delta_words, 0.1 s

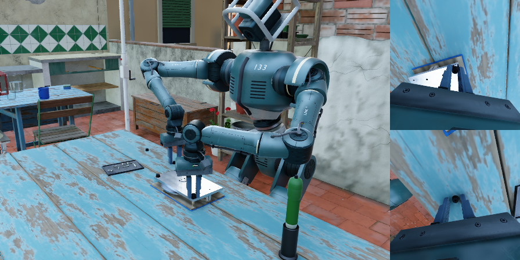R -81 552 1351, 0 100 0, -90 0 -43, 26. L 0 520 996, 0 100 0, -98 0 -18, 15. Base. Camera 567, 0 30 96, 100 -1 0

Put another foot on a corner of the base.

R right 0 tipaway 0 close 17 L open 14
